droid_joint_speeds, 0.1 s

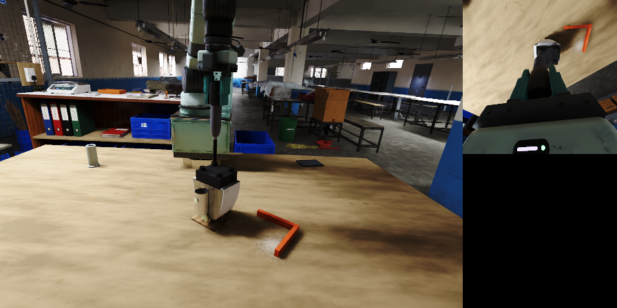R joints -21 18 -7 105 3 57 42, 424 85 346, 0 0 -100, 49 87 -1, 37. Camera 1076 125 413, -95 1 -32, 0 100 4

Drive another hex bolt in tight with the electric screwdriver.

[0.00, 0.00, 0.00, 0.00, 0.00, 0.00, 0.00, 1.00]
